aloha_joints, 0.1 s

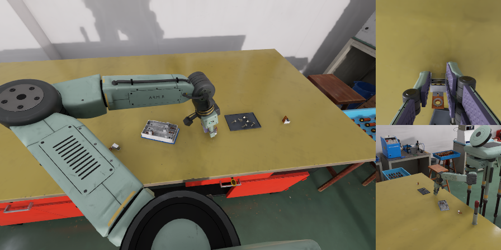R joints -53 107 90 130 -103 -65 0, 595 -144 42, 6 -25 -97, 97 24 0, 21. Torso joints 576. Base. Camera 232 -8 540, 63 -7 -77, -11 -99 0
[-0.927, 1.859, 1.568, 2.276, -1.794, -1.127, 0.001, 0.17, 0.576, 0.000, 0.000, 0.000]

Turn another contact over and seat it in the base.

[-0.919, 1.883, 1.513, 2.247, -1.863, -1.186, 0.029, 0.09, 0.576, 0.000, 0.000, 0.000]
